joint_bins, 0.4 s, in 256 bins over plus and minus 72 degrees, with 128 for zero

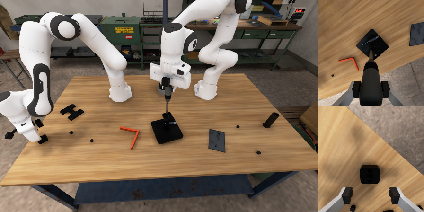R joints -52 30 5 121 -6 29 -170, 458 -778 64, 0 -1 -100, -79 -62 0, 65. L joints 26 -6 21 125 3 62 15, 409 -17 337, -1 0 -100, 50 87 0, 36. Camera 991 -105 770, -72 5 -69, 6 100 1

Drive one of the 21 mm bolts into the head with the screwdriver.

128 128 128 128 128 128 128 206 128 128 128 128 128 127 128 1
